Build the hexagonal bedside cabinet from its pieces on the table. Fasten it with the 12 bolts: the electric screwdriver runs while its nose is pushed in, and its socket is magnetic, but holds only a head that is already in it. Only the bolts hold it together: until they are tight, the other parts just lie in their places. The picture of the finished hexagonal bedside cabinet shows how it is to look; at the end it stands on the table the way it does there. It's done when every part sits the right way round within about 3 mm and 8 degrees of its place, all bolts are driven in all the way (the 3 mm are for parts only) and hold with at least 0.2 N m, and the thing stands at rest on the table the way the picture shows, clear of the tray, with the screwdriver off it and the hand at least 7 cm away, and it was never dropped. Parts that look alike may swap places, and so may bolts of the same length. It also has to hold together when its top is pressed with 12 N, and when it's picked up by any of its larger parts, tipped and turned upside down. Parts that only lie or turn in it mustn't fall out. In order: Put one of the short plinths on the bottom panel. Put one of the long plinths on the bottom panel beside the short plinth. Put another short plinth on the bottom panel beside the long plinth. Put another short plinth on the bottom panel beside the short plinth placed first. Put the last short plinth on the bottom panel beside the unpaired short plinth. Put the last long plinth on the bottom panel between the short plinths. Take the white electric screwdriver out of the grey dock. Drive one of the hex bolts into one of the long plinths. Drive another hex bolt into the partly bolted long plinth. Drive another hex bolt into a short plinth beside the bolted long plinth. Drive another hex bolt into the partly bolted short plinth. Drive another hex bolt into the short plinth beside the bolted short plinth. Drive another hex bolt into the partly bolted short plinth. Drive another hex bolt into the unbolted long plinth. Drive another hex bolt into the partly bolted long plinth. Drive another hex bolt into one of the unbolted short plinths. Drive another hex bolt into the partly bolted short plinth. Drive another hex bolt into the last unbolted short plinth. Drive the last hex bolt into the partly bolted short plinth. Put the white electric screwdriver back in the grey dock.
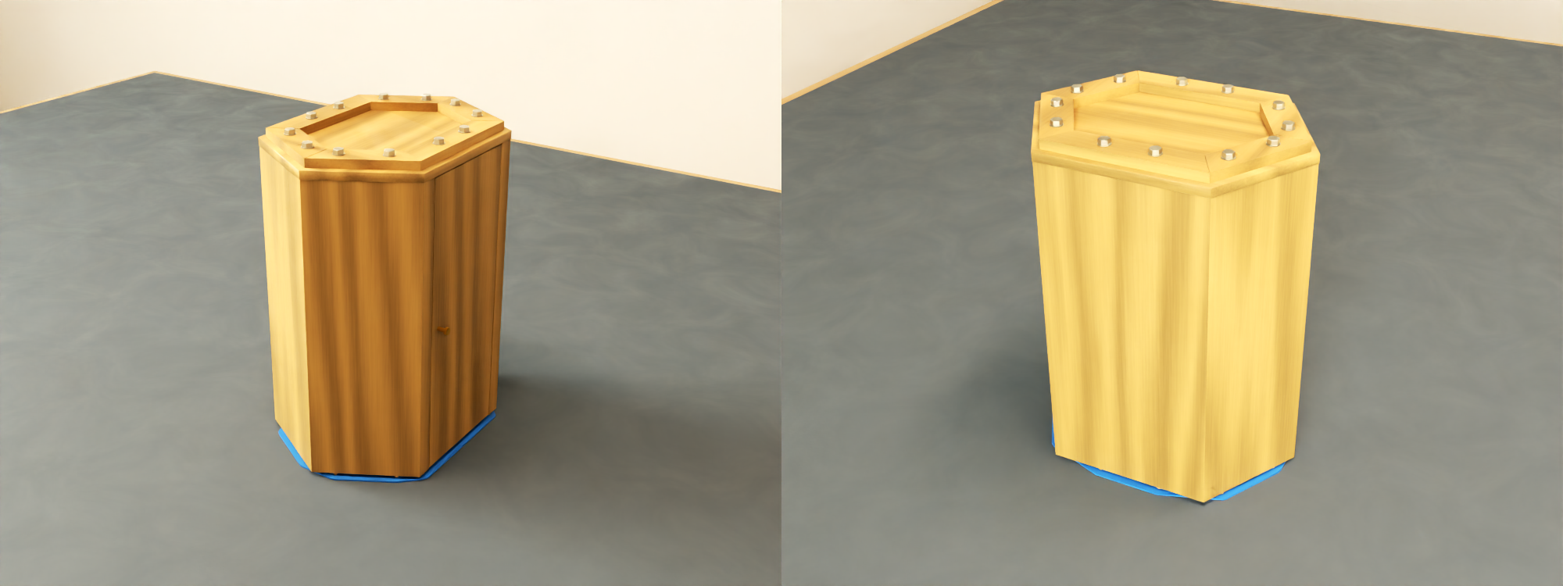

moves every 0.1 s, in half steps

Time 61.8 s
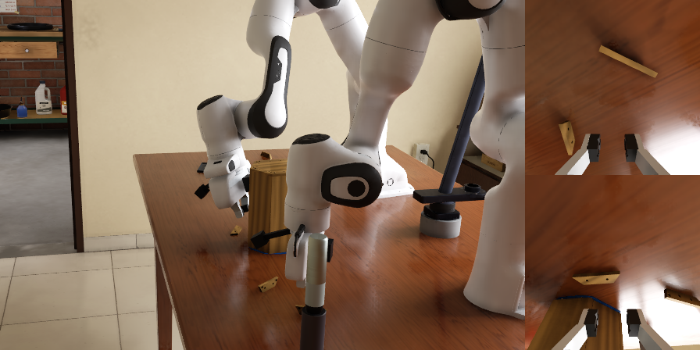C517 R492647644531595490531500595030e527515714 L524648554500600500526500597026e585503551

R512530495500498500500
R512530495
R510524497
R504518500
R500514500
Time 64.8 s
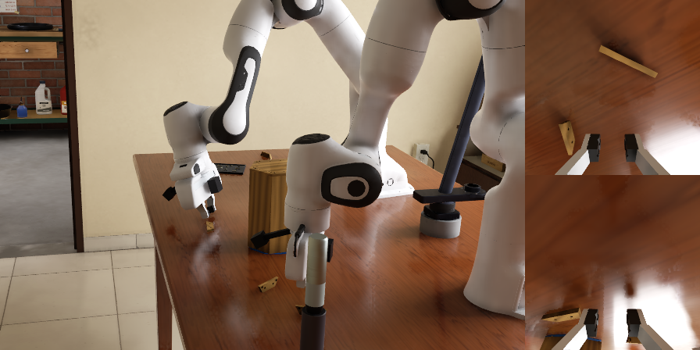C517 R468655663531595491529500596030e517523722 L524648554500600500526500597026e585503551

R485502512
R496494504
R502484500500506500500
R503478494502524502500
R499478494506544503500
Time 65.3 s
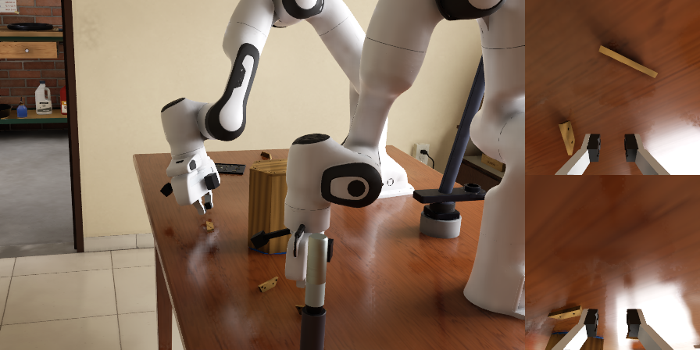C517 R467653665531595490532500595030e518522723 L524648554500600500526500597026e585503551

R495482492508556503500
R491488495508560503500
R493494495511562505500
R493494495513562507500
R493496495513560507500
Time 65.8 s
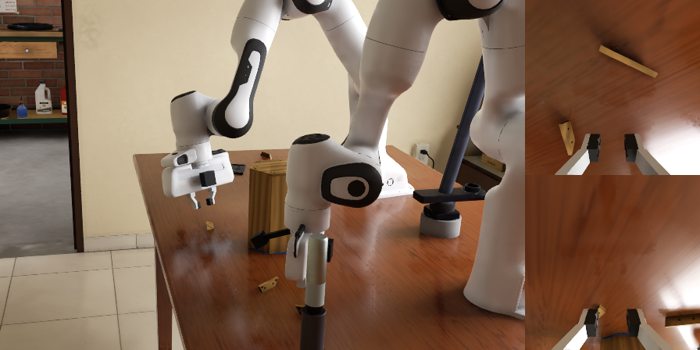C517 R466650663518597484580495560030e523517719 L524648554500600500526500597026e585503551

R492498499513560507500
R492500499515558507500
R490500497515558507500
R488498497517560506500e523496453
R488500497517560506500
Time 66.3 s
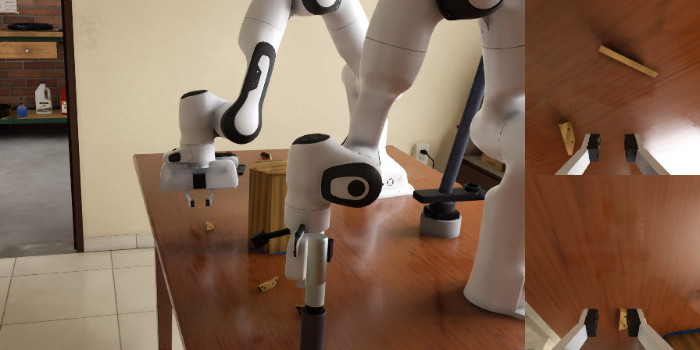C517 R463649663505599490600495507030e528516710 L524648553500600500526500597026e585503551

R487504495517556506500
R490512499517548506500
R496516498511530505500
R500518498506512501500
R500514500502502500500
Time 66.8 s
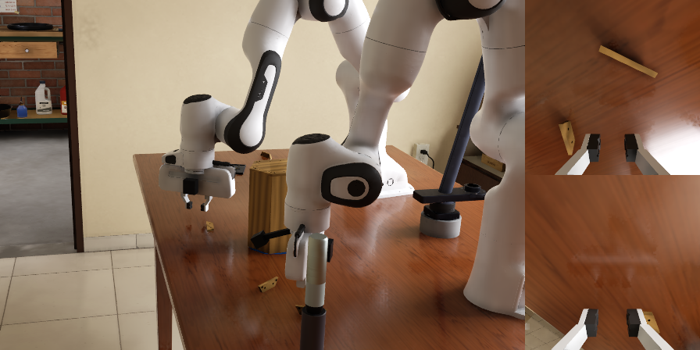C517 R461652662499600499596500471030e531518701 L524648554500600500526500597026e585503551

hold
hold
R500500500500500500500
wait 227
R500500500500500500496
R504500498500496500500
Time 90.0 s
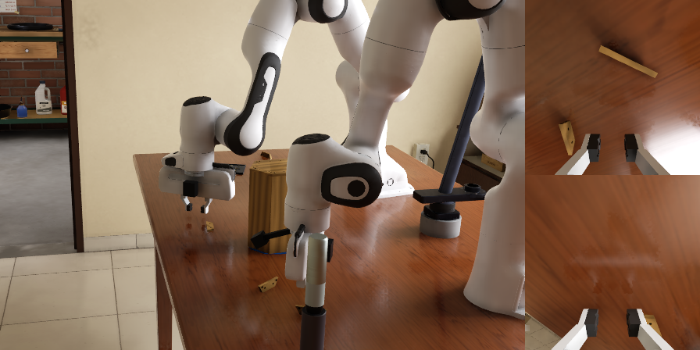C517 R461653662499600499596500471030e530518701 L524648554500600500526500597026e585503551

R507500491498490500500
R514500480494482501500
R521500470490472501500
R530500461488466501500
R532500459488464501500
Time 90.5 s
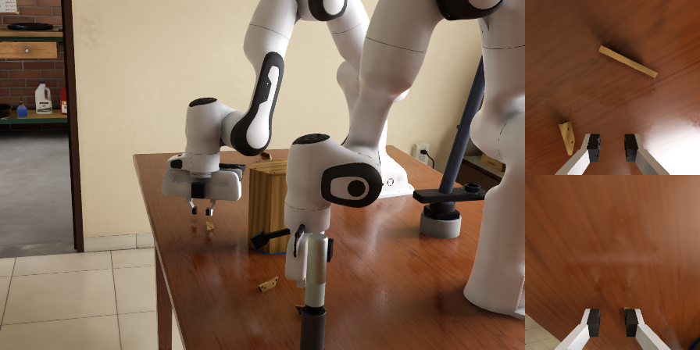C517 R465653656499600493600500490026e530518702 L524648554500600500526500597026e585503551

R528500463490466501500
R523502470490472501500
R516504478492482501500
R509510489496492498500
R502508496
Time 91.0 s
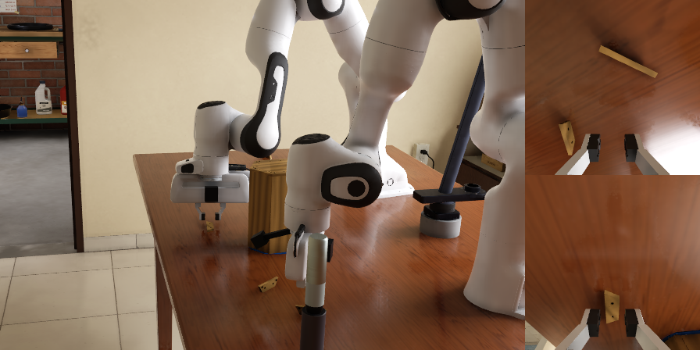C517 R471653649500599487599501512026e528518704 L524648554500600500526500597026e585503551

hold
hold
hold
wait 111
R500504500
R500506500500498500500
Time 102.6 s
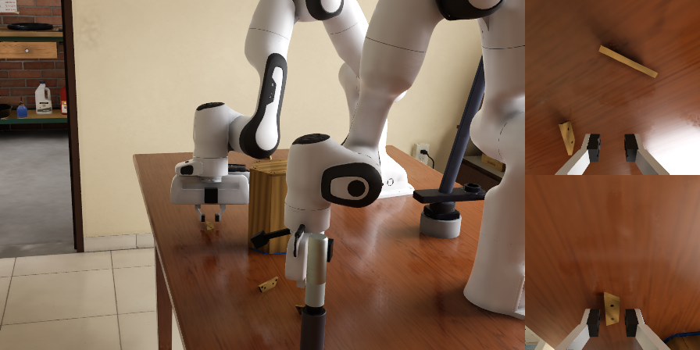C517 R471654649501599486599500512026e528519704 L524648554500600500526500597026e585503551

R500508500
R498506500
R498506502
R498504502
hold
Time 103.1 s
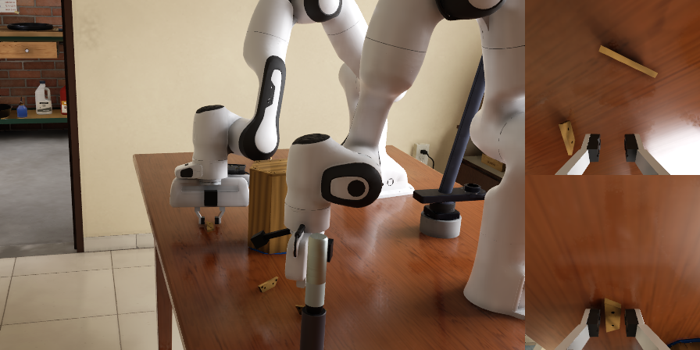C517 R470656649501599486599500513026e527520704 L524648554500600500526500597026e585503551

R500502500500498500500
R500500500500498500474
hold
hold
hold
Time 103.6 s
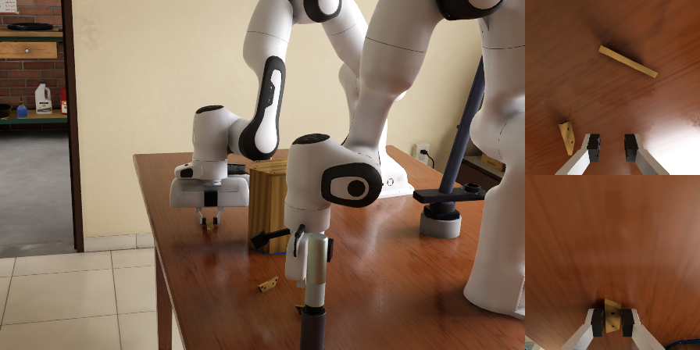C517 R470656649501599486599500514019e527520704 L524648554500600500526500597026e585503551

hold
hold
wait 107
R500500500500500500515
R500500500500500500506
hold
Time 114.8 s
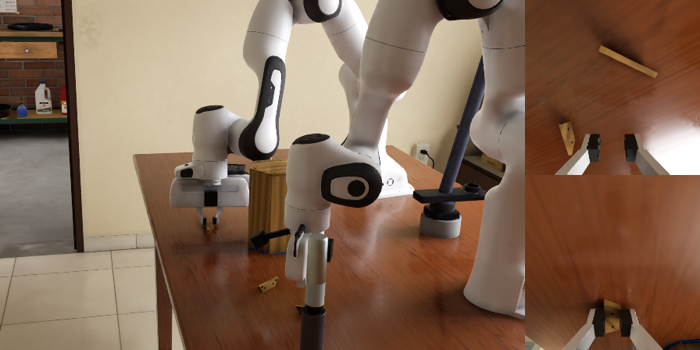C517 R470656649501599486599500514016e527520704 L524648554500600500526500597026e585503551

hold
hold
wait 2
R500502500
R500504500
hold
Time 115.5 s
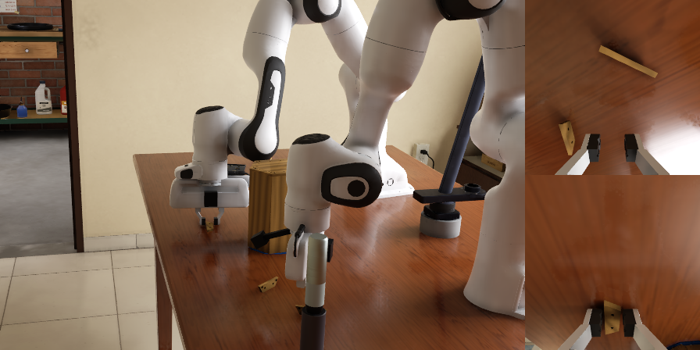C517 R470657649502599486599500514022e526520704 L524648554500600500526500597026e585503551

hold
hold
hold
hold
hold
hold
hold
hold
hold
hold
hold
hold
hold
hold
hold
hold
hold
hold
R500500500500500500478
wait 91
R500498500
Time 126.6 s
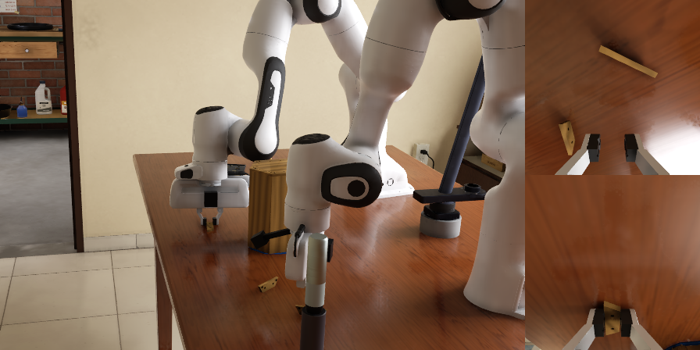C517 R470657649501599486599500514016e526520704 L524648554500600500526500597026e585503551

R498490500
R500478502
R502464502500502500500
R508450501
R512434503500504500500
